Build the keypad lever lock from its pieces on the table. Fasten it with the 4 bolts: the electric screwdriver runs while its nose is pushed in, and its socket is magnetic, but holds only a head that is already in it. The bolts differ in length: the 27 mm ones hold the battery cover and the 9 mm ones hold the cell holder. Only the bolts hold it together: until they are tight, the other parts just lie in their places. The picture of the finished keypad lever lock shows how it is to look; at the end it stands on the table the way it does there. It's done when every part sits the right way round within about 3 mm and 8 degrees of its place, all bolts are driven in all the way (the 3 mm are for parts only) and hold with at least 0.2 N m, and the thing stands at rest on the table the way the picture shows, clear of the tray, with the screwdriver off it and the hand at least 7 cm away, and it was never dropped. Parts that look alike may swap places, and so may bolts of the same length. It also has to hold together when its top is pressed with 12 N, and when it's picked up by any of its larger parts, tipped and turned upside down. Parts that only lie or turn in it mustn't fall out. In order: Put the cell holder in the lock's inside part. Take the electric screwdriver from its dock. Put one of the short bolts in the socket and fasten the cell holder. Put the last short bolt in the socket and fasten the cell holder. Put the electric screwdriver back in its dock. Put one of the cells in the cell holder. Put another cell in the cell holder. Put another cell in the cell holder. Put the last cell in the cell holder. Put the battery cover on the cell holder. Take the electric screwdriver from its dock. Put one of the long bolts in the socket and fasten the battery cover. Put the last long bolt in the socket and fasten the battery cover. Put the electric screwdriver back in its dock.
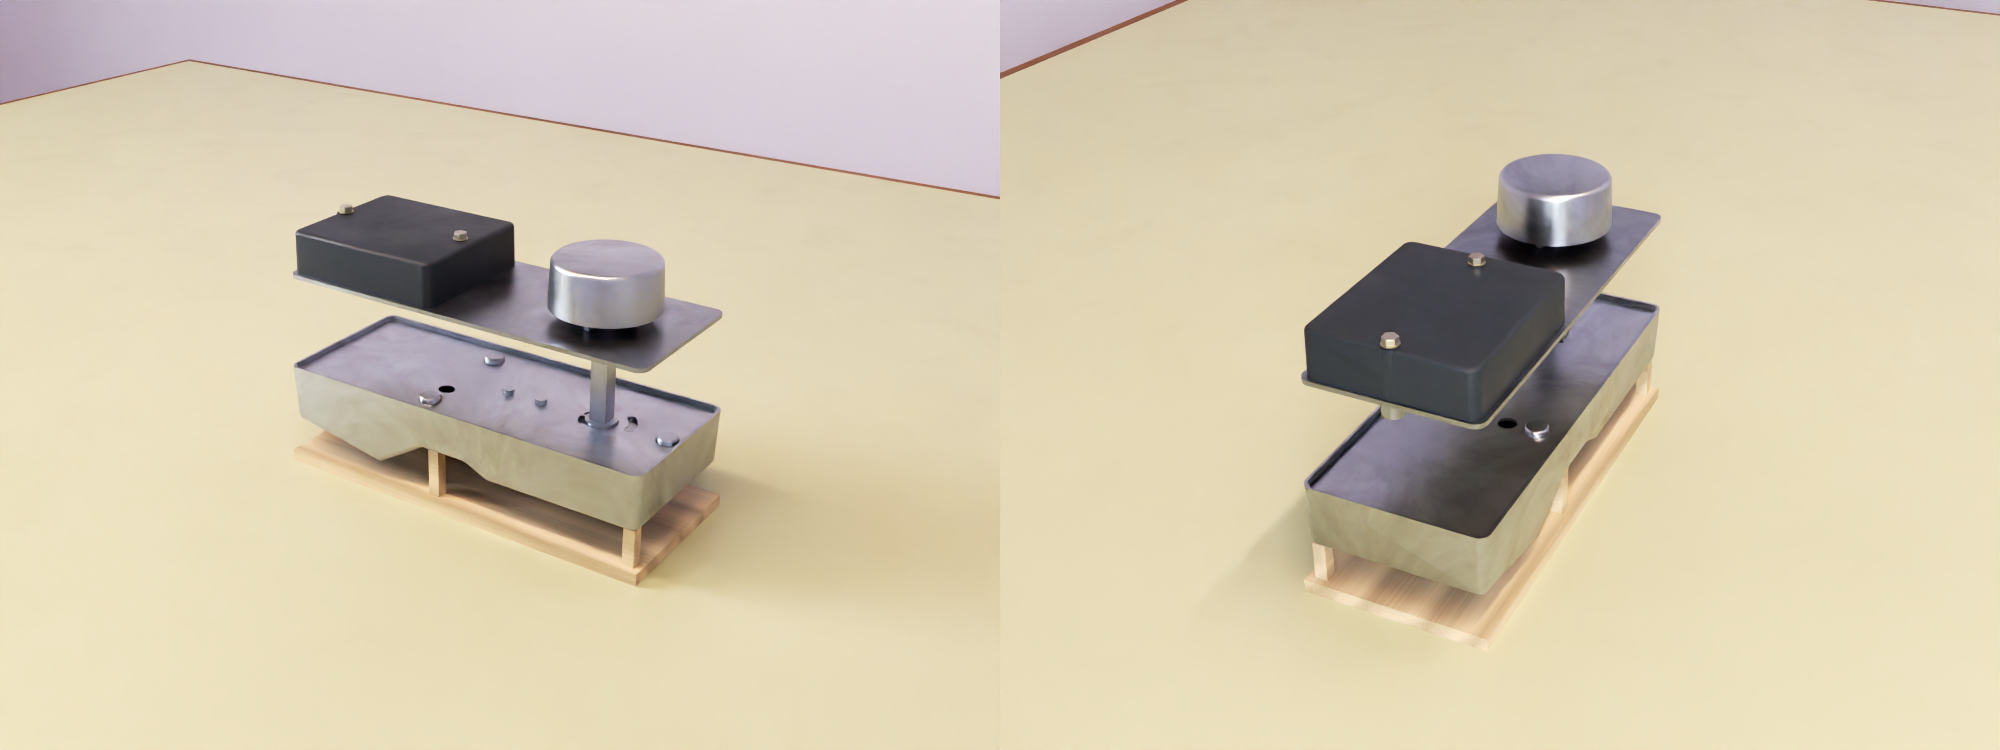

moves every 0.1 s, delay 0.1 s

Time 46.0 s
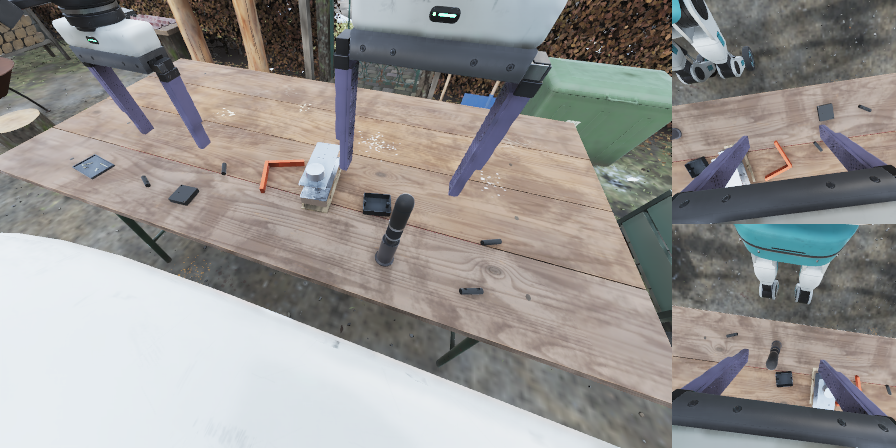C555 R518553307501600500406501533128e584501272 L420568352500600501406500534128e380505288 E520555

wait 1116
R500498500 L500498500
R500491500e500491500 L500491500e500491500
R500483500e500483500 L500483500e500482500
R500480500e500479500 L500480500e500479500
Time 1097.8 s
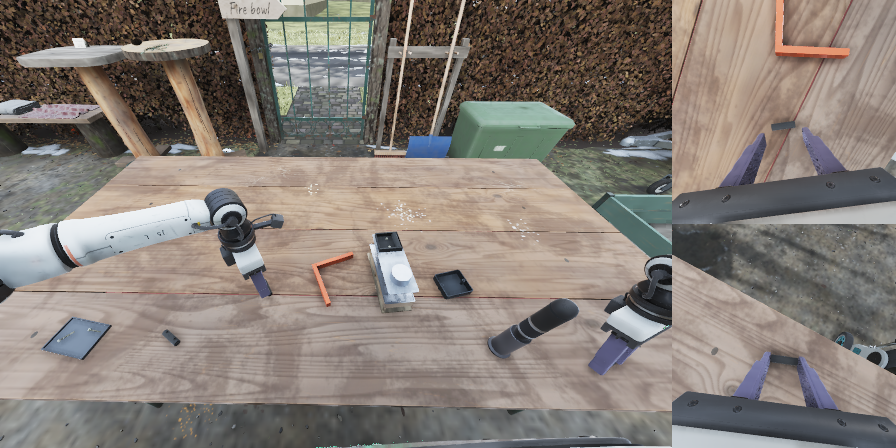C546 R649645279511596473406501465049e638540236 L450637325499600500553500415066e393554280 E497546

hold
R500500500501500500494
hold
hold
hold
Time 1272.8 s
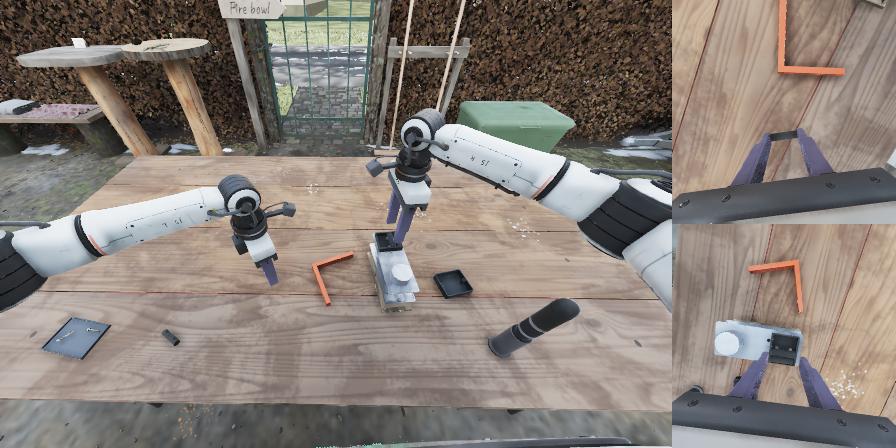C546 R540611351500600499489501599056e593548296 L457632330499600500552500414048e399555284 E497546

R517500495500504500500 L515500505500504500500 B500500468
R526500492500506500500 L523499508500506501500 B500500453
R529500491500506500500 L525499508501506501500 B500500442
R526500491500505501500 L523500507501505500500 B500500435
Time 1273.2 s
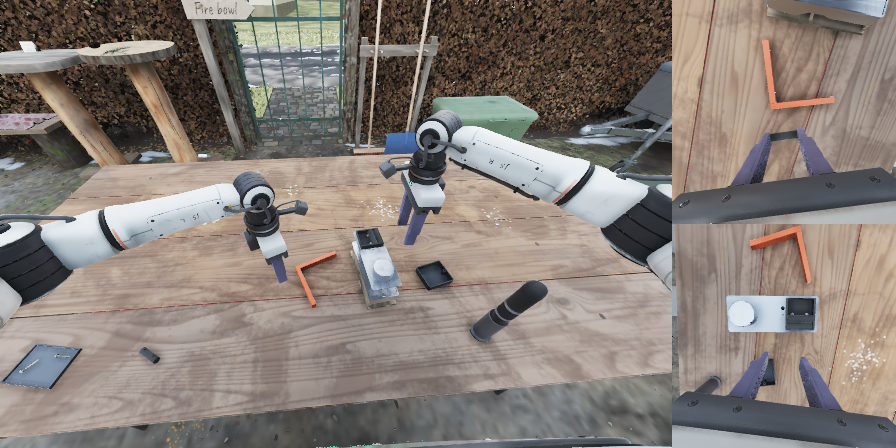C546 R562612344500600499504501600056e607549288 L477633334499600500539500408048e413556291 E497546

R518500493500504500500 L517500505500504500500 B500500433
R510500496 L510500502500502500500 B500500435
R503500499499500500500 L502500500 B500500441
R494500502499499500500 L494500498501499499500 B500500450
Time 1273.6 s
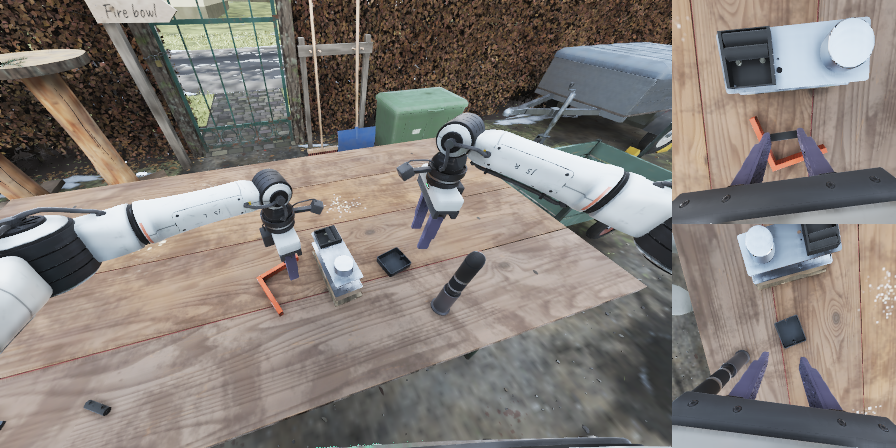C547 R562613344500600499506501600056e608550286 L477634337499600500537500407048e414558296 E497546

R485500505500497500500 L486500497500497499500 B500500463
R478500508500495499500 L480500495500495500500 B500500479
R472500509500494499500 L475500492500494500500
R471500509500494500500 L475500492500494499500
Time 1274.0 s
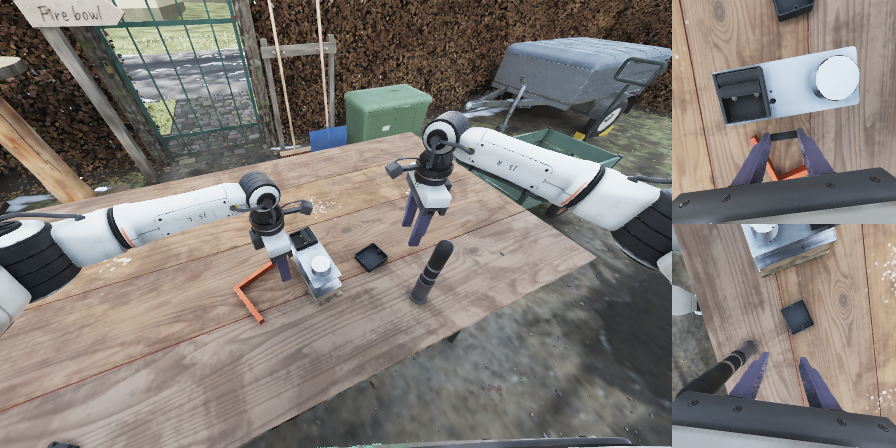C546 R540614351500600498492502600056e595551295 L457634332499600500550501413048e401558287 E497546

R479499506500496500500 L482500494500496499500
R490500503 L491500496499498500500
R497500502501499500500 L497500498499499501500
hold
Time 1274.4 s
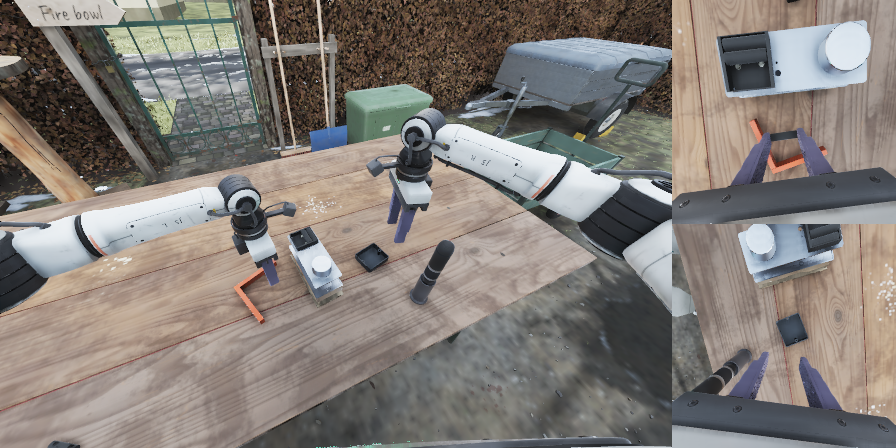C546 R539612352500600499489501599056e592549298 L456633330499600499553500415048e399556284 E497546

R499500500 L499500500
hold
hold
hold
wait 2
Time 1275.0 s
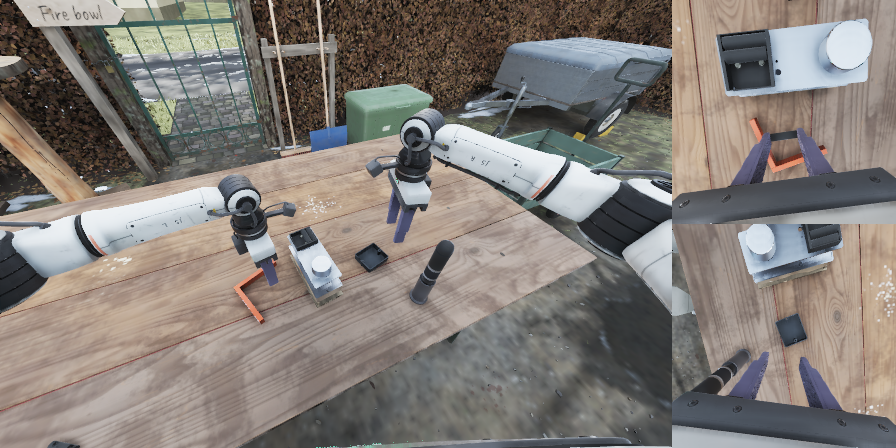C546 R538612352500600499489501599056e592549298 L456633330499600499553500415048e398556284 E497546

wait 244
R501499501 L500499500500498500500
R504496502 L500496500500495500500
R509492503 L500491501500489500500
R518489505 L501485501501481501500
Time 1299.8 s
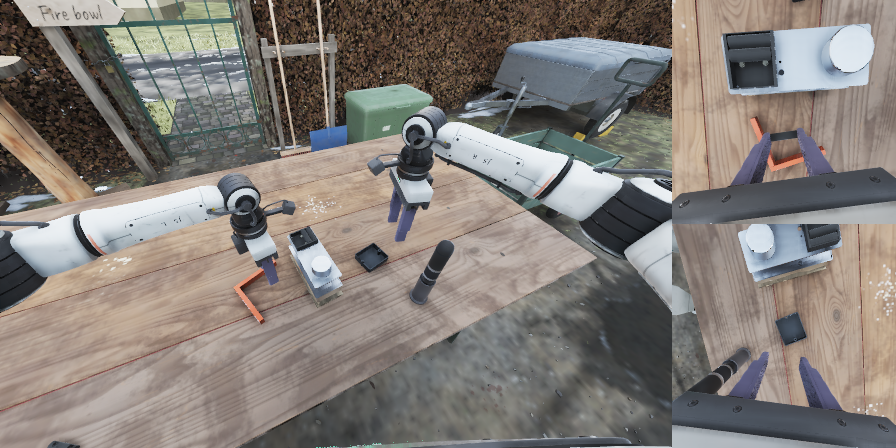C546 R540610353500600499489501599056e593548297 L456631330499600500560500420048e398555284 E497546

R527488507 L502481502501474501500
R536487510 L502480504501469501500
R539490512 L502480504500466501500
R538496511 L502481504500465502500
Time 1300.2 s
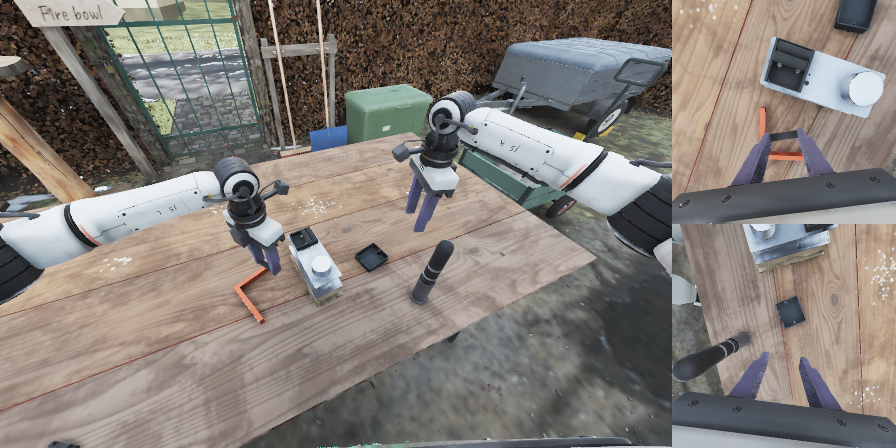C546 R557605358500600499488501599056e599545295 L457621332498600500592502462048e399553285 E497546

R532502509 L502483505500464502500
R522508507 L503485505500464502500
R512512503 L504487505500465501500
R506513500 L505488505500465501500
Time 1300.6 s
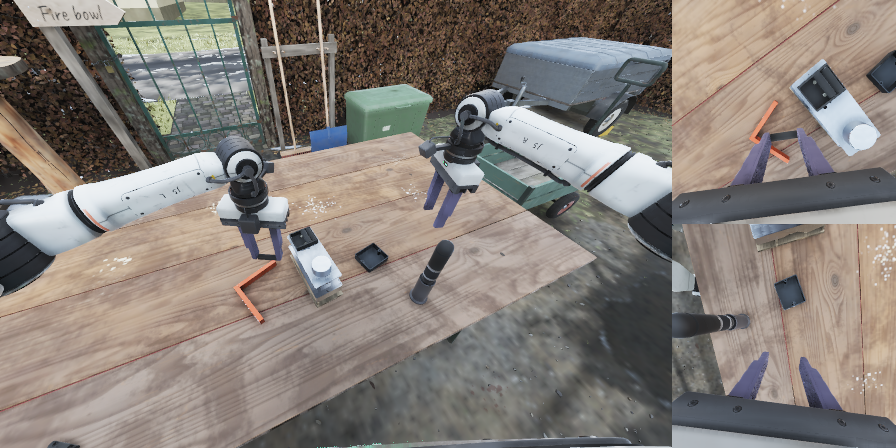C546 R566609360500600499488501599056e602545293 L459614335496600498599504516048e403551288 E497546

R502510499 L506488505500465502500
R500505499 L507489506500465502500
R500503499 L507490507500465502500
L507490508499465501500
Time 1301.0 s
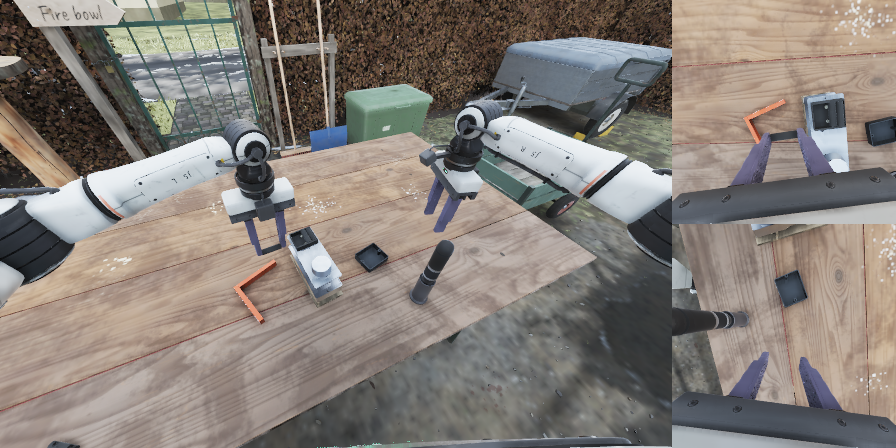C546 R566611360500600499488501599056e602547292 L462610337495600496580507560048e408550291 E497546

L508490508499465501500
L508491508499464501500
L509492509499464501500
L510493511499465500500
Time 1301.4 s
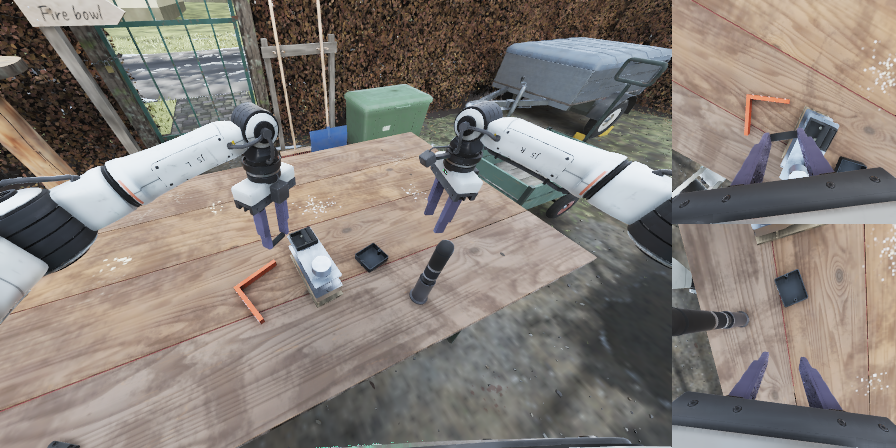C546 R566611360500600499489501599056e602547292 L466605342498600491530509595048e414548294 E497546

L510495512499465500500
L510497513499465501500
L511501514499466501500
L511508513500468500500
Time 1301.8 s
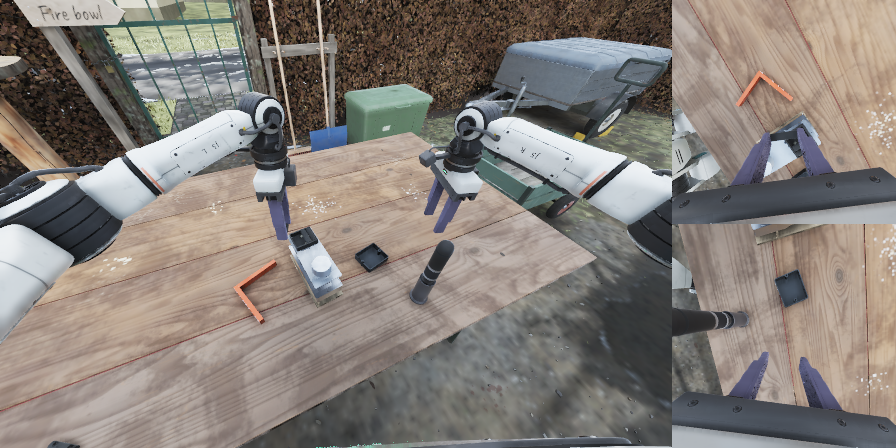C546 R566611360500600499489501599056e603547292 L470605349502599489478511597048e422548296 E497546

L509514510500472499500
L506516506500479499500
L504515503500487500500
L502513501500494500500
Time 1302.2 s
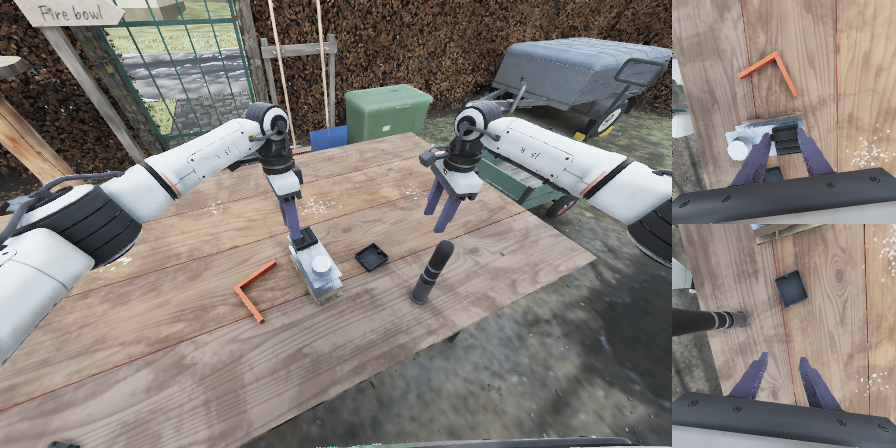C546 R566611360500600499488501599056e603547292 L472611351506599490453512587048e425551296 E497546

L501510500
L500506500
L500503500
hold
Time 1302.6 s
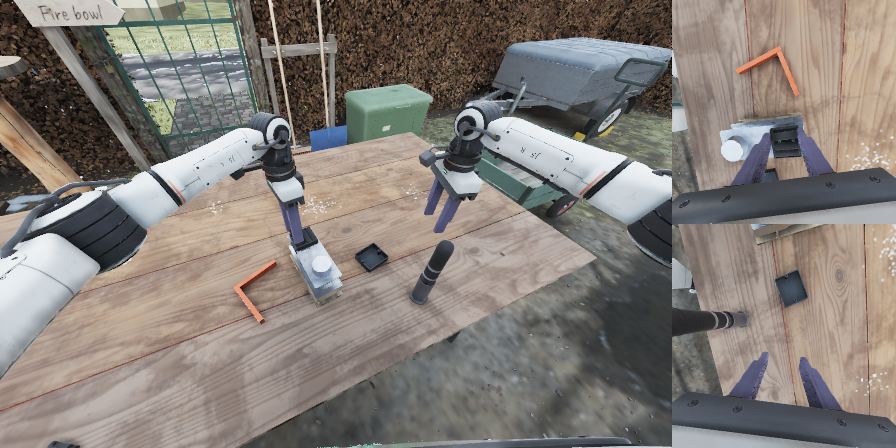C546 R566611360500600499488501599056e603547292 L473614351506599490451512587048e425552296 E497546

hold
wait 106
L500502500499500500500
L500503500
L500503500499500499500
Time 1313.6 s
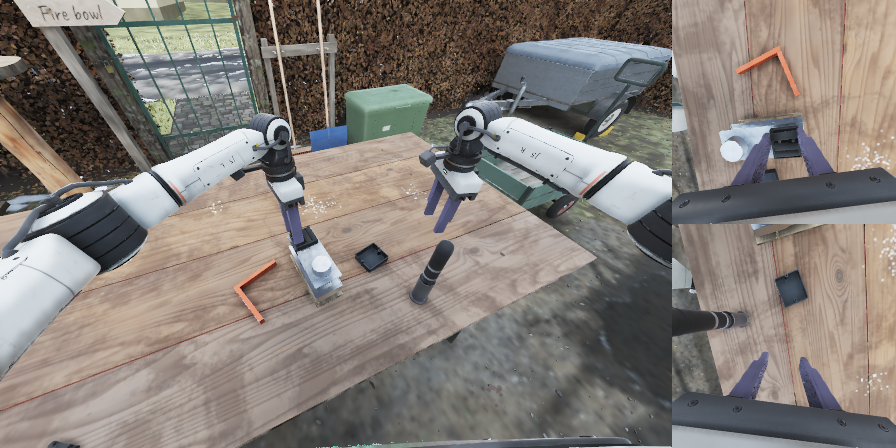C546 R566611360500600499489501599056e602547292 L473615351506599489451513587048e426552296 E497546

L500503500
L500503500501500500500
L500503500503500502500
L500503500504500503500
